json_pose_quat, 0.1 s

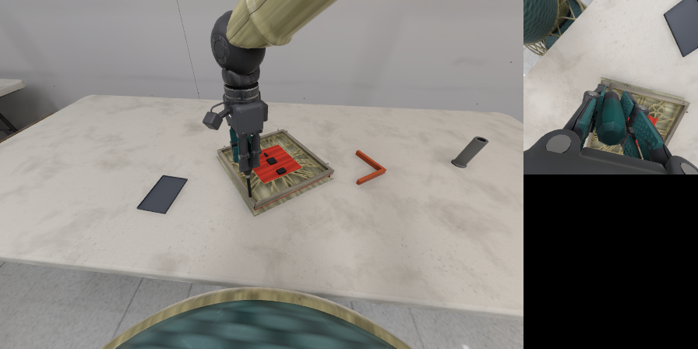R 488 86 958, -1 0 -100, 84 55 -1, 27. Base. Head 6 44. Camera 132 9 1258, 71 8 -70, 11 -99 0
{"arm": {"position": [0.488, 0.086, 0.958], "rotation": [0.007, -0.475, -0.880, 0.002], "gripper": 0.027}, "base": [0.000, 0.000, 0.000], "head": [0.109, 0.775]}

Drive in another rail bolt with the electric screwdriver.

{"arm": {"position": [0.488, 0.086, 0.956], "rotation": [0.007, -0.475, -0.880, 0.001], "gripper": 0.001}}
